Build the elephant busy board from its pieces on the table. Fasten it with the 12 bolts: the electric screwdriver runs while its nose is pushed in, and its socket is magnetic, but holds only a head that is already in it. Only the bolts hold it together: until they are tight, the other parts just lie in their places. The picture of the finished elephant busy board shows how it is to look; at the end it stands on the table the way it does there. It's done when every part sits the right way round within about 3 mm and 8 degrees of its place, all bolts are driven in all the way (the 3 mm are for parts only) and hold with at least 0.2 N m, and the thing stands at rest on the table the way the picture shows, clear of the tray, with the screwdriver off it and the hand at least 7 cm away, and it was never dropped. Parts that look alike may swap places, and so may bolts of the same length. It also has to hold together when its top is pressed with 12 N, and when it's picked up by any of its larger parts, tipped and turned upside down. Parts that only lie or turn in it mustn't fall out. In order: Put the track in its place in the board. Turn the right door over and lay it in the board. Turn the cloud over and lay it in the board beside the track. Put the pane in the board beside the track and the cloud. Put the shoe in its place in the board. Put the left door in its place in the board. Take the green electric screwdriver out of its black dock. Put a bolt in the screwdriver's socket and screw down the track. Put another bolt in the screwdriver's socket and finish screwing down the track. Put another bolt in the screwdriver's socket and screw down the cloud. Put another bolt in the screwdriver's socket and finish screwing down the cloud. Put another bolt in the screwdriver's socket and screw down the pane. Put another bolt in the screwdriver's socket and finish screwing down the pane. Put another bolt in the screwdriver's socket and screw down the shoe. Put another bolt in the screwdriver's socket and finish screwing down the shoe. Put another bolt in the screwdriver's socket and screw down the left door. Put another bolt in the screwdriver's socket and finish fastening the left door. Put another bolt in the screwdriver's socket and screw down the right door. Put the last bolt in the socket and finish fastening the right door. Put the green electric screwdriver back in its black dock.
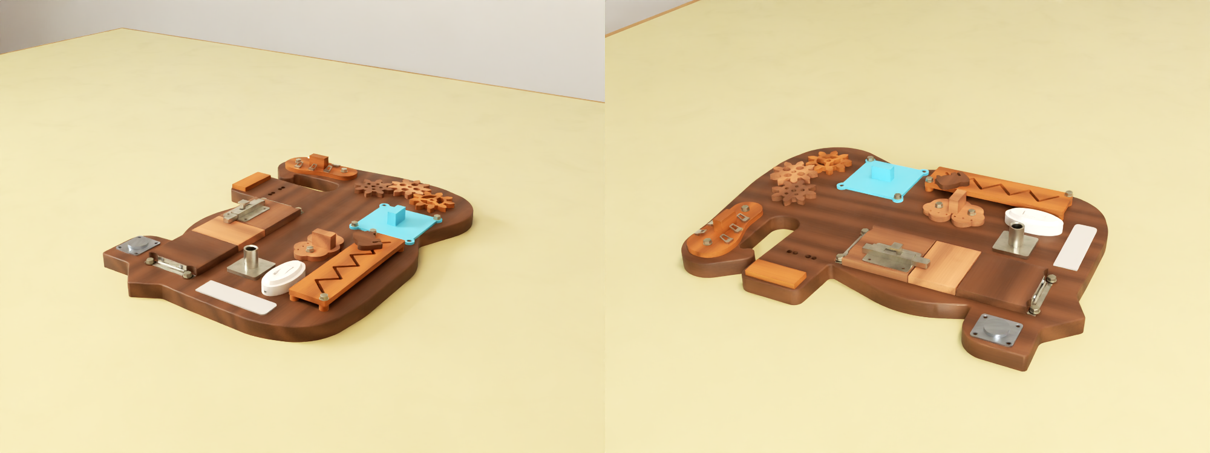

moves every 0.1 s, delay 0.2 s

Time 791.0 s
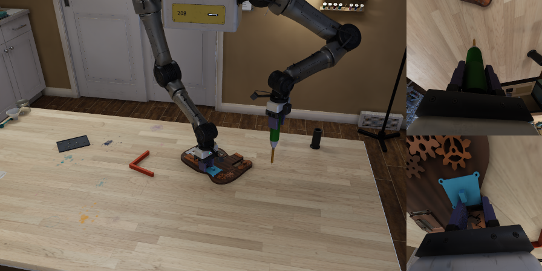C533 R502753580500600500429500430032e459665636 L570691566500600499564501577037e636619608

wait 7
R500500500500500500514
R500500500500500500507
hold
hold
R500499500
R501496500
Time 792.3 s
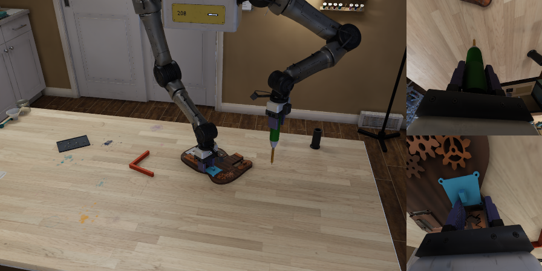C533 R502753580500600500429500430041e459665636 L570691566500600499564501577037e636619608

R501492500e502500507
R501486500
R500482500500500500529e504500514
R499484500
R500488500
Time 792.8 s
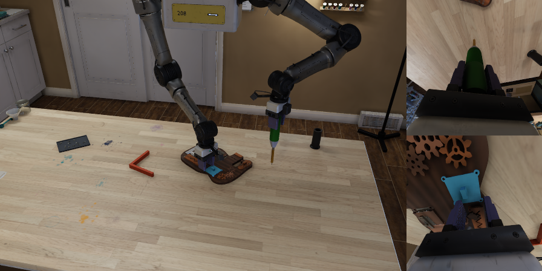C533 R502749580500600500429500430039e460665640 L570691566500600499564501577037e636619608

hold
R500498499
hold
hold
R500500500
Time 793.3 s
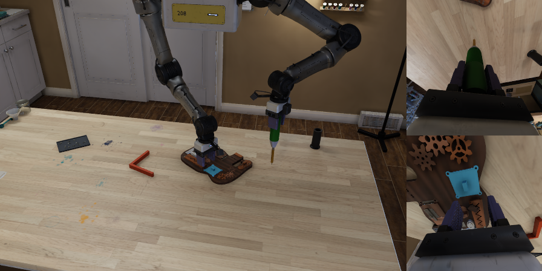C533 R502745581500600500429500430060e460665642 L570691566500600499564501577037e636619608

hold
hold
hold
hold
hold
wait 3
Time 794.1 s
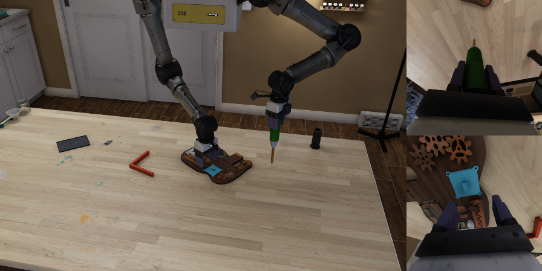C533 R502745581500600500429500430068e460665642 L570691566500600499564501577037e636619608

hold
hold
hold
hold
hold
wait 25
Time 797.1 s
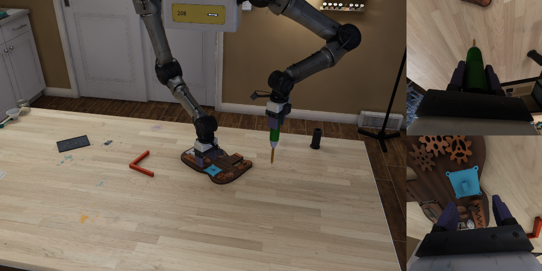C533 R502745581500600500429500430068e460665642 L570691566500600499564501577037e636619608

hold
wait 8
R499500500500501500492
R495499502500502500500
R488498504500505500500e500500513
R478496508500509500500e504498524
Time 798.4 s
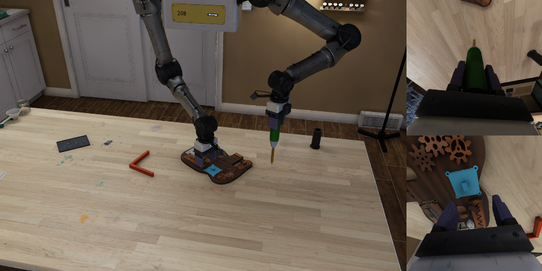C533 R501744581500600500428500431062e460665643 L570691566500600499564501577037e636619608

R469494511500513500500e506496531
R459493513500516500500e505495534
R453493514500519500500e504495533
R451493516500520500500
R451493518500520500500e501494527
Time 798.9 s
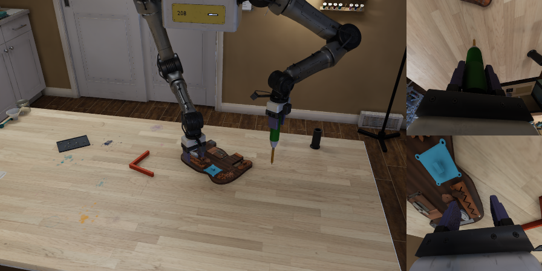C533 R483741586500600500413500451060e462664658 L570691566500600499564501577037e636619608

R450495518500520501500e505493523
R452496518500520500500
R452494518500520500500e502495516
R450492518500520501500
R452492517501520501500
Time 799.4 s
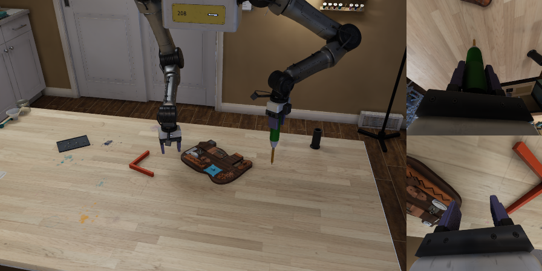C533 R457738596501600500401501486060e462660670 L570691566500600499564501577037e636619608

R452493515501520500500
R450494516500520500500
R449494517500520500500e500500500
R449495518500520500500
R450495516500520500500e499502493
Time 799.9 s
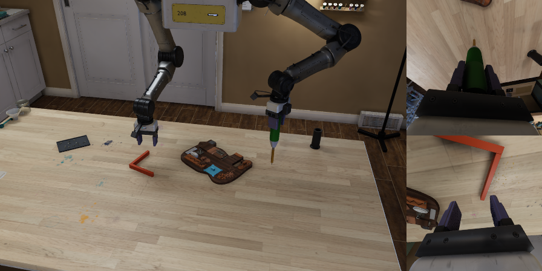C533 R431734604501600501403501523060e461659674 L570691567500600499564501577037e636619608

R449495518500520501500e499504489
R451494518500520501500e499505485
R451494517501520500500
R451493516501519500500e492508477
R455493514500517501500e494508474
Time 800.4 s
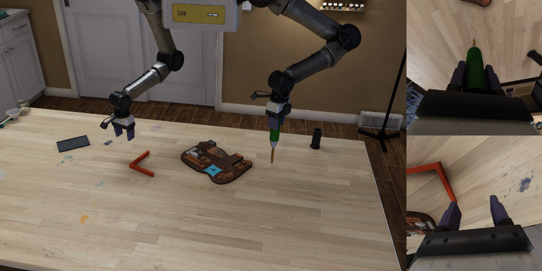C533 R405732613501600500418501557060e459662669 L570691566500600499564501577037e636619608

R465494510500515500500e496507474
R475495508501511500500
R484497505501507500500
R492499504500504501500
hold
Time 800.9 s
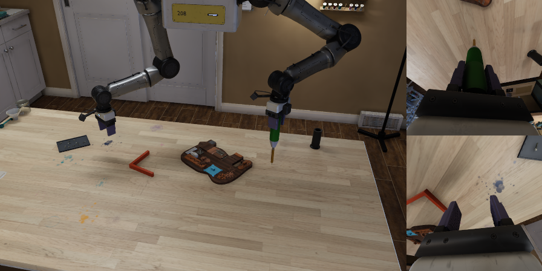C533 R387729619501600500433501575060e455665659 L570691566500600499564501577037e636619608

hold
hold
hold
hold
B500495500
B500485500
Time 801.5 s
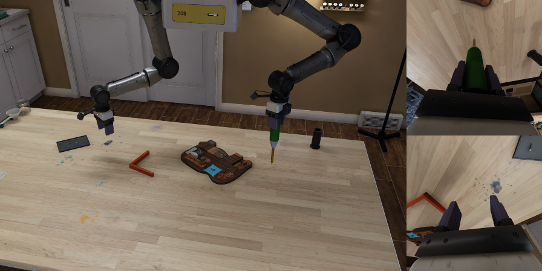C533 R387729619501600500435500576060e455665659 L570691566500600499564501577037e636619608

B500471500
B501457500
B501447499
B500440499
B500437499
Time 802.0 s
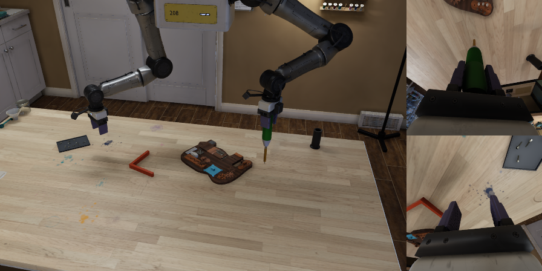C533 R374729621501600500434500576060e439665662 L557691569500600499564501577037e620619611

B501437500
B501442500
B500449500
B500459499
B500471499
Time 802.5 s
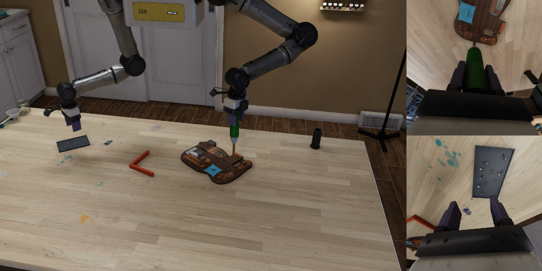C533 R341728628501600500435500576060e408665668 L525691575500600499564501577037e589619617

B500485500
hold
hold
hold
hold
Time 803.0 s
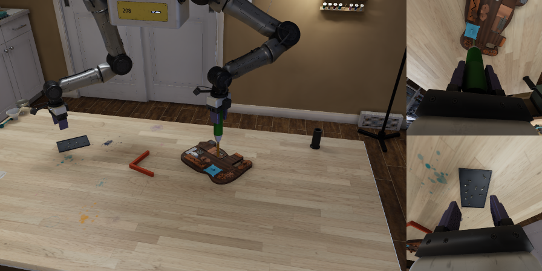C533 R332729630501600500435501576060e400665670 L515691577500600499564501577037e581619619

hold
hold
hold
hold
hold
hold
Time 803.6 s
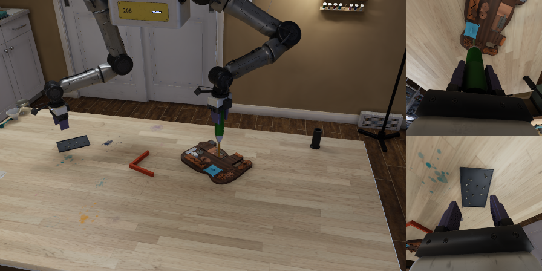C533 R332729630501600500435500576060e401665670 L515691577500600499564501577037e581619619

hold
hold
hold
hold
hold
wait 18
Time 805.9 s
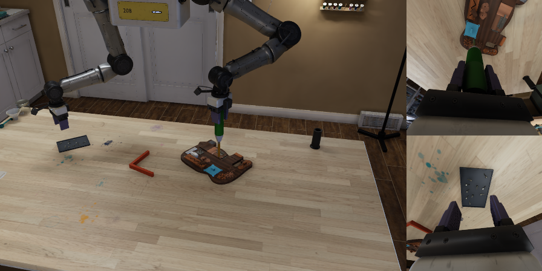C533 R332729630501600500435500576060e400665670 L515691577500600499564501577037e581619619

hold
R500501500500499500466 L498499501
R500502502501495500500 L494501502
R501503505503489501500 L488505505
R502506508505482502500 L480510509501500501500
R503509510506476502500 L475515511
R503511511508471501500e487496523 L475518512
R504513513509467501500 L479517510500500501500
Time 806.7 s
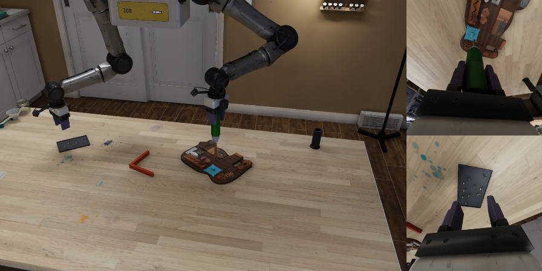C533 R332731633498600505421496561041e398664675 L509694580499600500564500577037e576628621

R504513514509466500500 L487513506
R505513514510466499500 L495508503
R504512514511467498500e479494521
R504513514511468497500
R503513513511469496500
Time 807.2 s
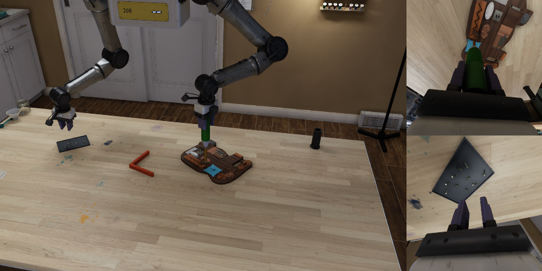C533 R334737640491598519401490504026e389661687 L501702584499600500564501577037e570635623

R504514509510473496500
R504515508508479497500
R503514507505486497500
R501512504502493498500
R500508501501497499500
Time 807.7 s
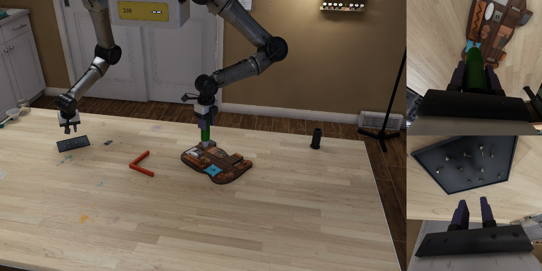C533 R336745646484594530410499456026e381660691 L501702584499600500564501577037e570635623

hold
hold
hold
hold
hold
